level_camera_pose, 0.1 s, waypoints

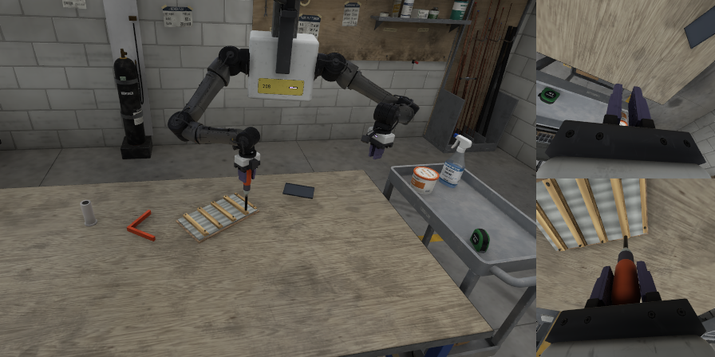R -38 764 1196, 0 100 -2, 73 1 68, 35. L 470 635 1211, 0 100 0, -49 0 87, 14. Base. Camera 969, 4 54 84, 100 -6 0
R491691549500600498573501568035 L617659553500600500451500587014 B500500500

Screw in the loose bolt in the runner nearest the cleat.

R491692549500600499573501568000 L617659553500600500452500587014
